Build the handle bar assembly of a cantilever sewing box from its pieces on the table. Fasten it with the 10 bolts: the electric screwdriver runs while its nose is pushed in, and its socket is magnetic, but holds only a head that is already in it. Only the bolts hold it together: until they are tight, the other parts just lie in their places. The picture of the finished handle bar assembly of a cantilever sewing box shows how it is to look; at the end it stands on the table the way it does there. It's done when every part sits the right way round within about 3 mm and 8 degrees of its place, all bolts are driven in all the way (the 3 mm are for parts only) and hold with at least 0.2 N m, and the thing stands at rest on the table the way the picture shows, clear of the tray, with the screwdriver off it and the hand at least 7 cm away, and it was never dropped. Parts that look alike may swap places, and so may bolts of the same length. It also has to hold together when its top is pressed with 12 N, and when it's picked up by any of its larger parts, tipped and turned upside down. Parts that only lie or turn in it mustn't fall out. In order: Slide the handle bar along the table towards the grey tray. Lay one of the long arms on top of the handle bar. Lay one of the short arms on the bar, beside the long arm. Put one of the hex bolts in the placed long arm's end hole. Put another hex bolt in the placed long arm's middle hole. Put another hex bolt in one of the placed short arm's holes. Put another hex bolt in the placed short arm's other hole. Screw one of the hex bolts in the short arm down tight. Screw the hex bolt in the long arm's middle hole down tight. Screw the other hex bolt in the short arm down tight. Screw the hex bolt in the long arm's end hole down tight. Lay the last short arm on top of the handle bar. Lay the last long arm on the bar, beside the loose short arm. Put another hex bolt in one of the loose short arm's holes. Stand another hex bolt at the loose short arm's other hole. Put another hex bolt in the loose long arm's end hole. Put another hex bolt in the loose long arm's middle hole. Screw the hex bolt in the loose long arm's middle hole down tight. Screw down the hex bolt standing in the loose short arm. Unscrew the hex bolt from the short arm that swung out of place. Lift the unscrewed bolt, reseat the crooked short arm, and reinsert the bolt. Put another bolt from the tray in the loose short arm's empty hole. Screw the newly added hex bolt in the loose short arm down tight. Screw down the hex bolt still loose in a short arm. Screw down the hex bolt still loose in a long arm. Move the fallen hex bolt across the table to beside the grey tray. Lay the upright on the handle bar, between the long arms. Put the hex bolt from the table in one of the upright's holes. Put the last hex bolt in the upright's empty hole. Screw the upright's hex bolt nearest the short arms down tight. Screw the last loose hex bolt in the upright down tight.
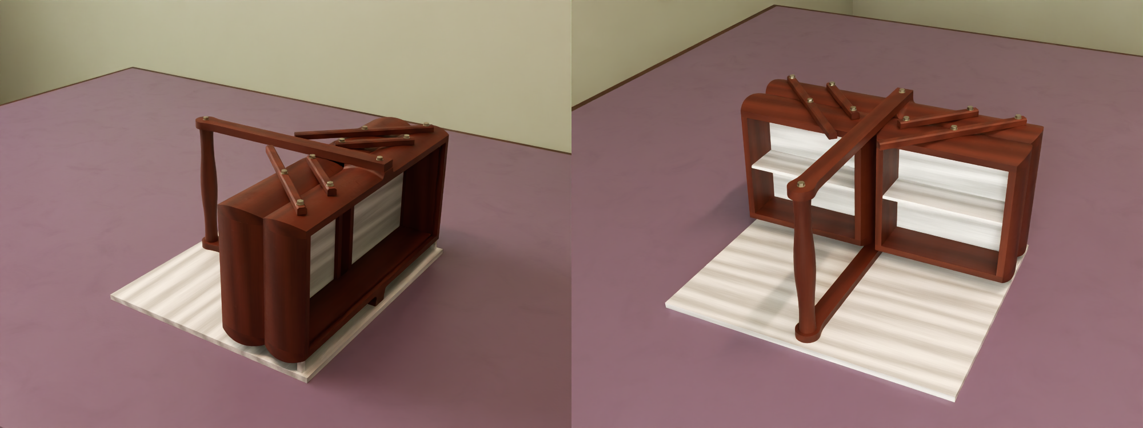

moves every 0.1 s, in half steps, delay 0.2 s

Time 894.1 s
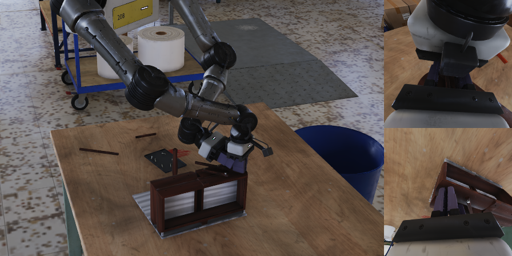C527 R545749660499600497452496412005e475668641 L543741663583537457454500411032e530689754

hold
hold
hold
hold
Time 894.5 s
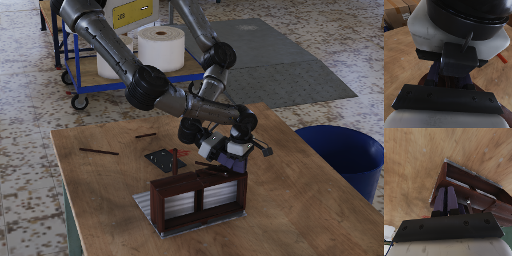C527 R545749660499600497452496412005e475668641 L543741663583537457454500411032e530689754

hold
R479548506
R479550506
hold
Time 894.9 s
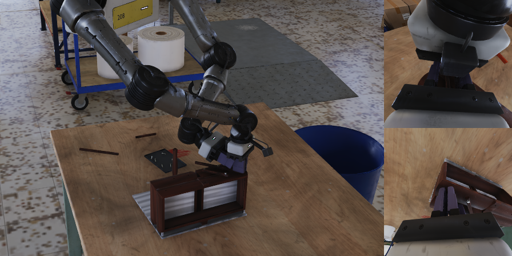C527 R545749660499600497452496412005e475668641 L543741663583537457454500411032e530689754

hold
hold
hold
hold
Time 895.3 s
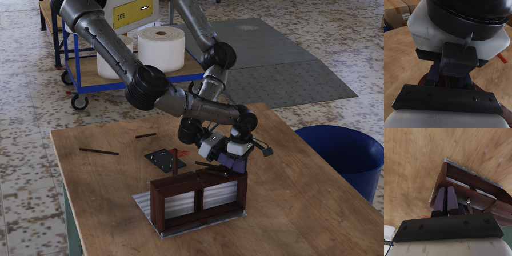C527 R545749660499600497452496412005e475668641 L543741663583537457454500411032e530689754

R478550507502508501500 L496502507500508503500
R478550507502524501500 L498502509500522503500
R478550507502534501500e495520514 L499502507500534503500
R478550507502538501500 L501502508500536500500
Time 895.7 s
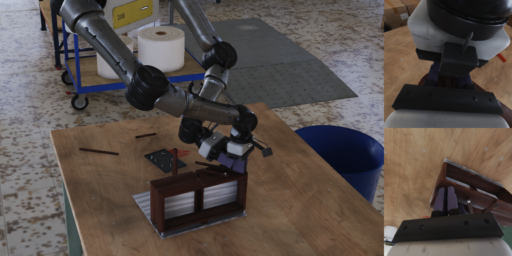C527 R545749660498600497443496418004e475668641 L543741664577537448444500417032e533688757

R478550507502538501500 L501502508500536500500
R478550507502538501500 L502502507500538503500
R476550506502538501500 L503502508500538503500e544470526
R476550506502538501500 L502502507502536501500
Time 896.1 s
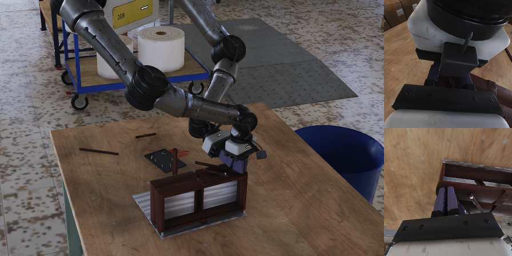C527 R545749661497600497425496434004e474668641 L544741665562537431426500433032e542684764

R476550506502538501500 L502500507502536501500
R475550507502538501500 L502500507502538501500
R476550509502538501500 L503500505499538502500
R476550509502538501500 L503500505499536502500
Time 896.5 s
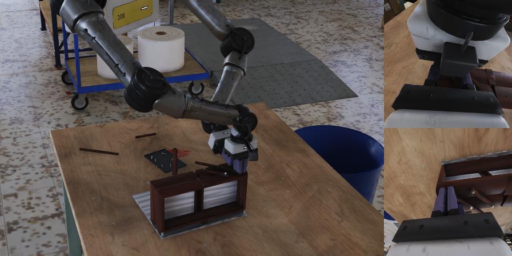C527 R545749661497600498409496458004e474670641 L545741665541537416410500456032e549678769

R478550507503538500500 L503498505500536500500
R478550507503538500500 L505498504500538500500
R478550507502536501500 L505498504499536502500e508496515
R478550507502530501500 L503498503499530502500e508492507
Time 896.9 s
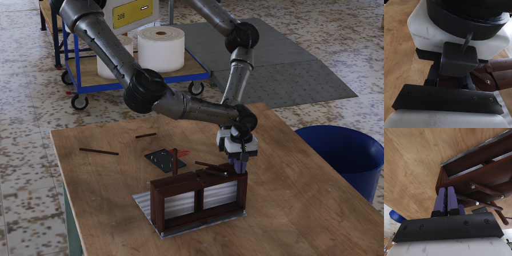C527 R545749662497600499401497485005e473671642 L546741666516537408401500483032e552676773

R478550507503528500500 L503498503499526502500
R478550507503530500500 L503500503499528502500
R478550507502534501500e492520512 L503500503500532503500
R478550507502536501500 L503500503502536501500
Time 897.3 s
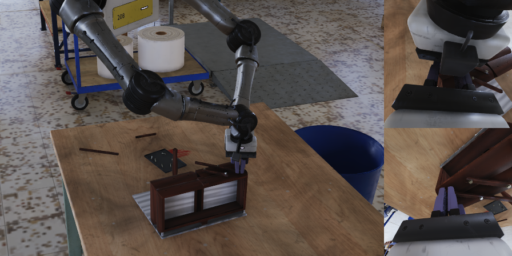C527 R545749662497600500400497507005e472672642 L547741666495536407400500505032e555672771

R478550507502536501500 L503500500502536501500
R478550507502526501500 L502500501502526501500e497472455
hold
R478550507499502502500
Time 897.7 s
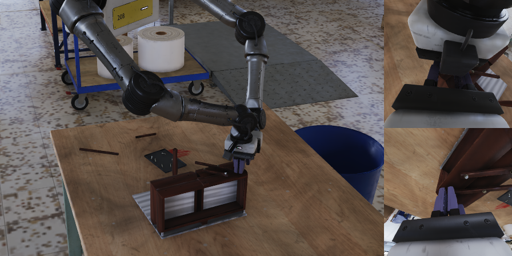C527 R546749663497600502405497532004e472673642 L548741666472537411405500530032e557661758

hold
hold
L499500502500500503522
hold
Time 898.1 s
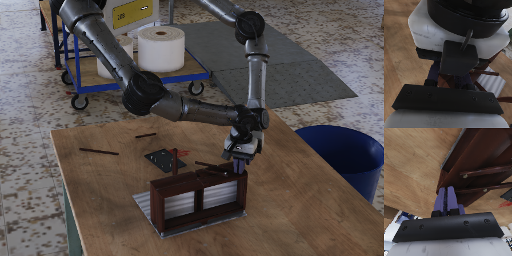C527 R546749663497600502405497532004e472673642 L548741666472537411405500530032e557661758

hold
hold
hold
hold
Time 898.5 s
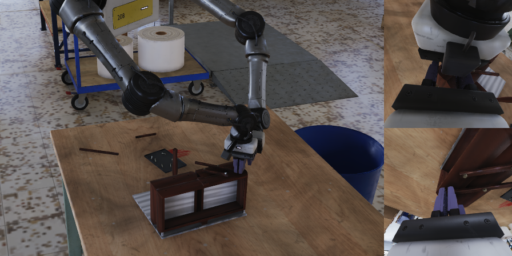C527 R546749663498600502405498532005e471673642 L549740665472537411405500530046e556661757

hold
hold
L493502508
R481546507 L495498514
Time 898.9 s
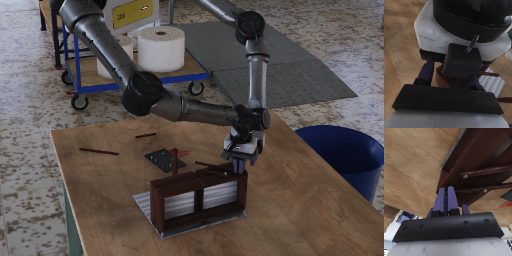C527 R546749663498600502405498532005e471673642 L549740665472537411405499530054e556661757

R482542505 L500494524e513496525
R485536505 L505488537
R486530504 L510484546e523486550
R488526505 L513480549
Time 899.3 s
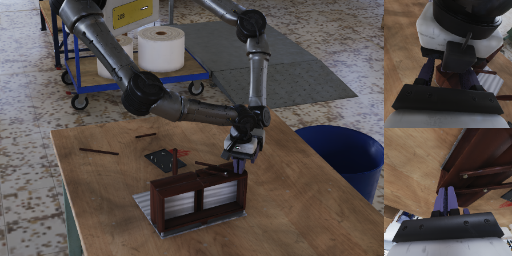C527 R546749663498600502405498532005e472673642 L550739669472537411405499530054e559659762

R490520505500500503514 L511482547
R493514505500500503507 L511482542
R495510503 L509484535
R497504503 L506488524
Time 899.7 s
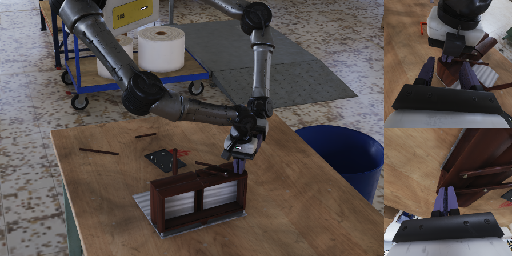C527 R546749663498600502405497532005e472673642 L553734679472537411405499530054e564655772

R499500502 L501494514
R500496500
R501494498 L500500503
hold
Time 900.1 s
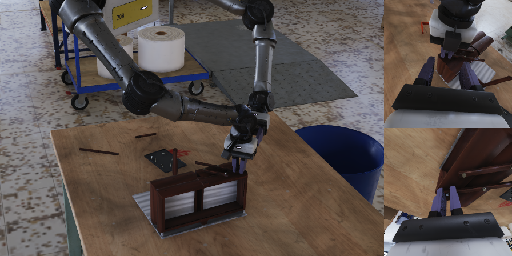C527 R546748663497600502405496532012e472673642 L554732683472537411405499530054e566653775

L500502500
hold
hold
hold
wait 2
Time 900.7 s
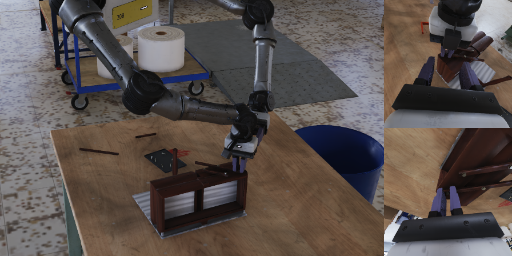C527 R546748663497600502405496532012e472672642 L554732683471537411405499530054e566653775

hold
hold
hold
hold
hold
R500500500
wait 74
R500498500
R500482500
R501464498
R501456498
R501456498
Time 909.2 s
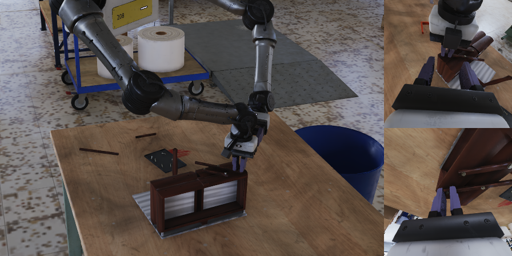C527 R546745663497600502405496532012e472671640 L554732683471537411405499530054e566653775

R500472500
hold
hold
hold
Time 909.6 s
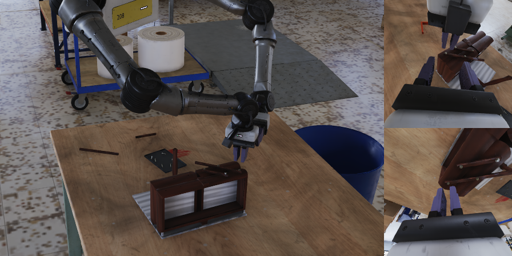C527 R546738663497600502405496532012e471669638 L554732683471537411405499530054e566653775

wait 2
B499499493
B497497479
B495493461
B493490447
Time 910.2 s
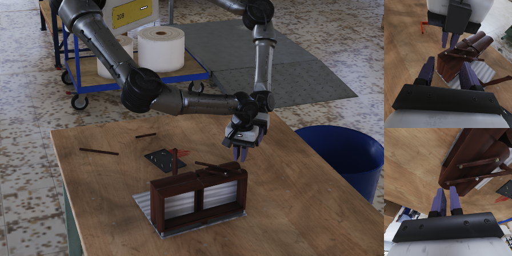C527 R543738660497600502406496535012e468669637 L552732680469537412406499533054e566653772

B492489438
B493488434
B494488434
B495489441
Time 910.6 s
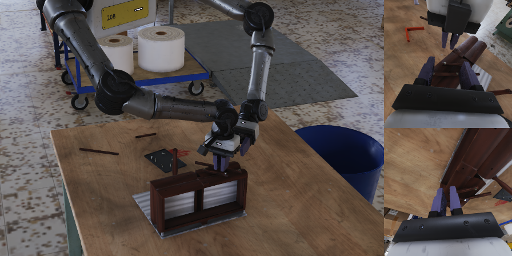C527 R524738643497600503413496548012e442669632 L535732662456537418412499547054e562653747

B496490452
B497493468
B499497485
hold
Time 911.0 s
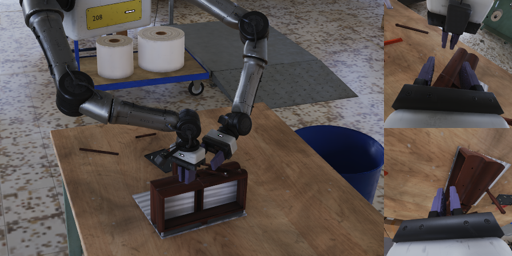C527 R500738628498600503422496562012e421669630 L514732644443537426421499561054e557653726

hold
hold
hold
hold
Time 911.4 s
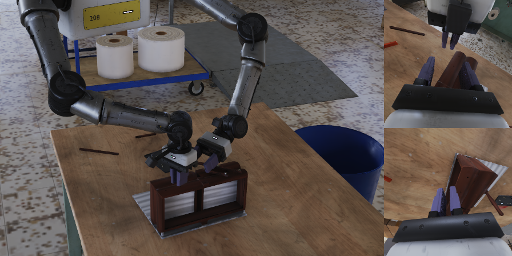C527 R499738627498600503423496563012e421669630 L514732643442537427421499562054e557653725

hold
hold
hold
hold
hold
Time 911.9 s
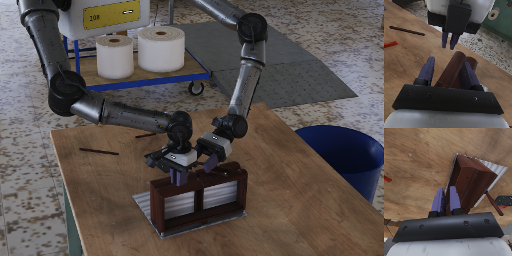C527 R499738627498600503423496563012e421669630 L513732643442537427421499562054e557653725

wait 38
R497498500500502500500 L499500504502498501469
R486492498500510500500 L497500513505494507500
R470482498500520500500 L490500529510490516500
R445468496503534500500 L480500549516480530500
R426458493503546500500 L473498567522472541500
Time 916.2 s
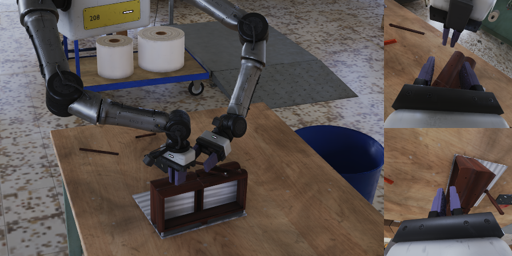C527 R494735627498600503430496571012e417669628 L512732647444536426418489556049e558654728

R413454493503552500500 L469500577526470547500
R410452493503556500500 L471500581524468548500
R407450493503556500500 L471500581524466548500
R405450496503556500500 L470498583527468548500
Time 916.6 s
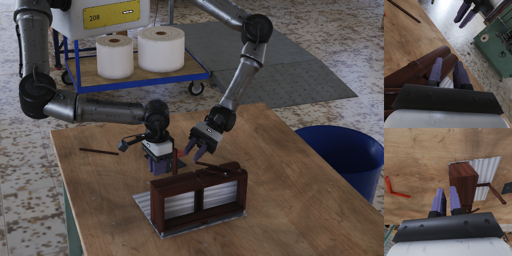C527 R479726625501600505458496591012e397668622 L506732662449532420417456534023e562661747

R403450495503556500500 L471496581526468549500
R406450492503554500500 L472494580526466549500e495520578
R406450492503554503500 L471498578527466548500
R406448492503554503500e408462499 L471500578527468548500
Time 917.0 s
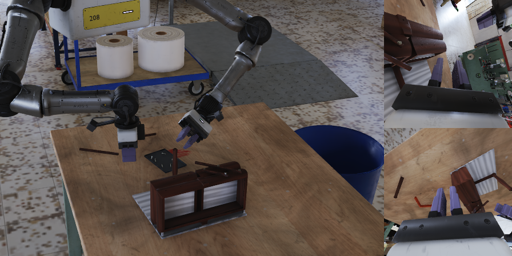C527 R457713624504600506503494600012e375664620 L498730682460533414438421498023e562667767

R406448492502554501500 L468502581526466549500
R407448490500554503500 L467504583527464548500
R410448490500554503500 L467510583527464545500e485512551
R413448490500552503500 L471516581525464544500
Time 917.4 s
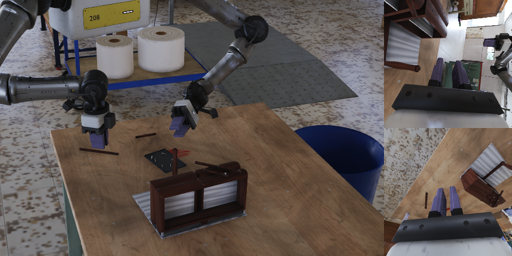C527 R437702621505600504543494590012e355656621 L491731700470539413474409468023e560670781

R416454493500550503500 L471522578525462541500
R420460496500546503500 L471530581528462538500
R433466497500538503500 L470536580528462535500e474522538
R452474497500528503500 L472540577526462531500
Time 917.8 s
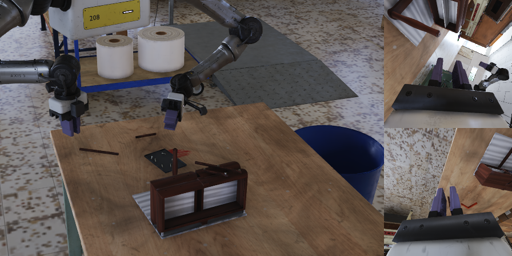C527 R420692619504600502572495569012e338645626 L485736717482549415514415449023e555673792

R470484498500518500500 L474546575527462529500
R482490500500510500500 L472552580529462528500
L471558581529460528500e463528526
L471564581530460526500
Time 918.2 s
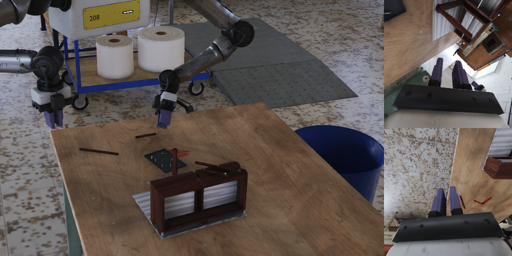C527 R414689619504600502580495560012e331639629 L480744732492562422543431442023e548679800

L471564584531458525500
R500500500 L471560587531458525500
L470558585530460526500e465518525
L471558581530460526500
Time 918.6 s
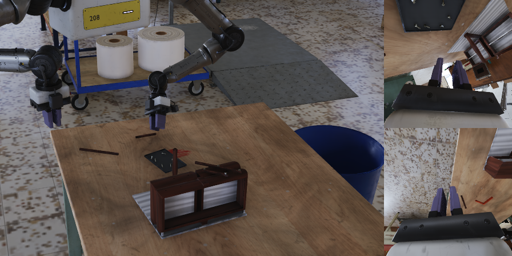C527 R414689619504600502580496560012e331639629 L473759752502579439576459449023e539684806

L470558583530458526500
L467556586530460526500e469512520
L470552583529462525500
L475548574527466524500
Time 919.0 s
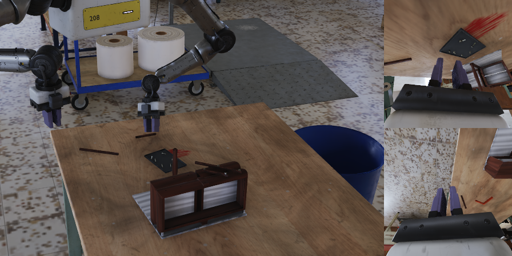C527 R414689619504600502580496560012e331639629 L467772770501591458594485469023e532688811

L477538562523472520500
L482528548517478515500
L486518531511486509500
L493512517507492504500
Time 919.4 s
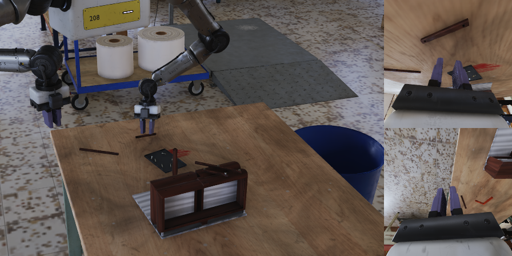C527 R414689619504600502580496560012e331639629 L463780782496596471599501488023e527689814

L498506506503496503500
hold
hold
hold
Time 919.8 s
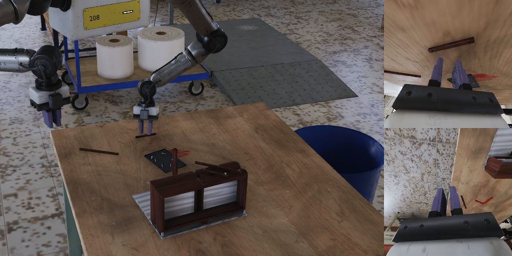C527 R414689619504600502580496560012e331639629 L462781783495596473600503491023e526689815

hold
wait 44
L502500501501504498500e505502491
L502500504504512498500
R500500500500502500500 L500500506505526497500
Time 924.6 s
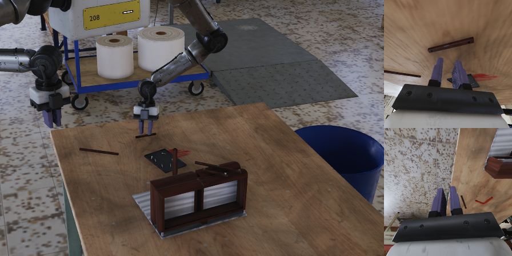C527 R414689619504600502580496560012e331639629 L463781783495596474599502488023e527689814

L499502513508542494500
L500502516511554491500
L498502514514560491500e517510459
L498502514514564491500
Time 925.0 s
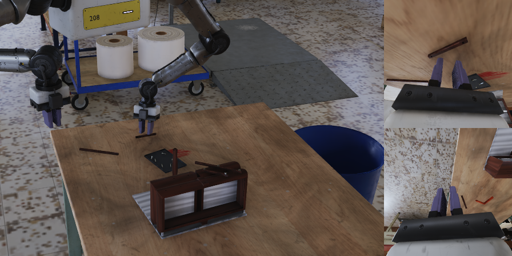C527 R414689619504600502580496559012e331639629 L462781786492598483590499456023e529690810

L501502514514564491500
L500502518515564489500
L501506517515562489500e503516454
L499514513512552492500
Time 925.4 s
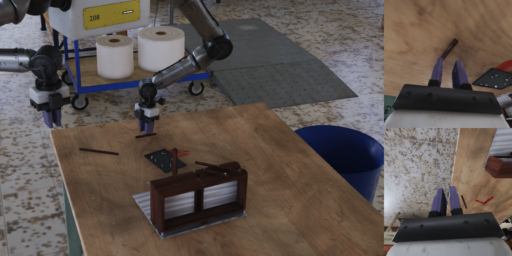C527 R414689619504600502580496559012e331639629 L462782789494600495564500423023e532692801

L502526507507532495500
L500530506503514497500
L499522502
L498512499
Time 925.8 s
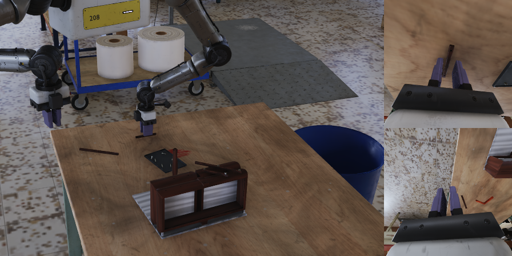C527 R414689619504600502580496559012e331639629 L461787792499600502541502409023e530696795

hold
L500500500502500501477
hold
L500500500500500500500
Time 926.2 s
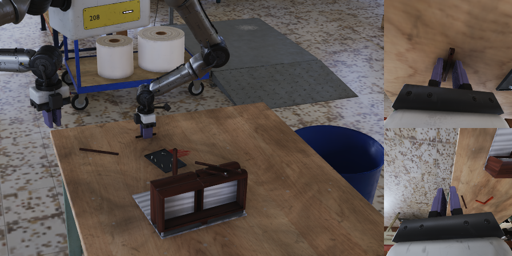C527 R414689619504600502580496559012e331638629 L461788791498600503541503409023e529696795

hold
hold
hold
hold
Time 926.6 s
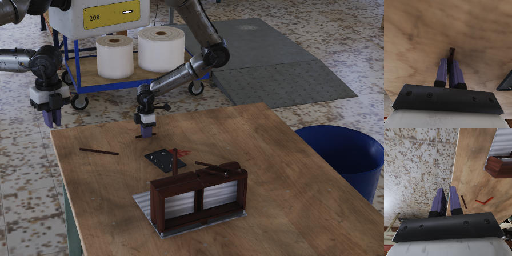C527 R414689619504600502580496559012e331638629 L461788791498600502541503409007e529696795

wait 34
L500498500
L500486500
L501470498
L504452495e523484501
L506440484500498500500
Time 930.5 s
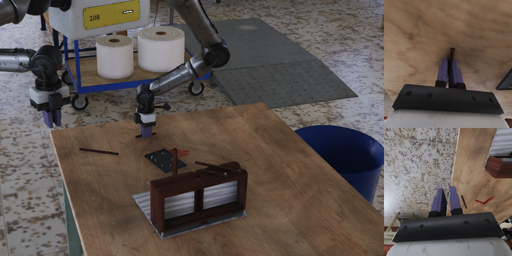C527 R414689619504600502580496559012e331638629 L461785791498600502541503409007e531695795

L510438458500492500500
L517444438500488500500
L523448422498488499500
L526450416498486499500e531486468
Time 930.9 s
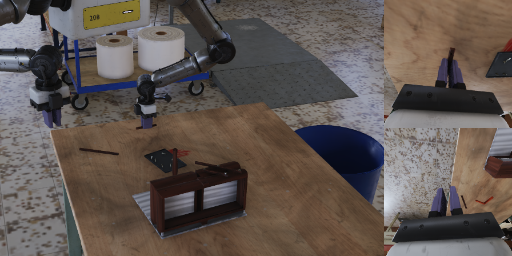C527 R414689619504600502580496559012e331638629 L463773785498600503544503410007e537691794

L524450415500486500500
L524450415500486500500
L526450413500486500500
L526448413500484500500
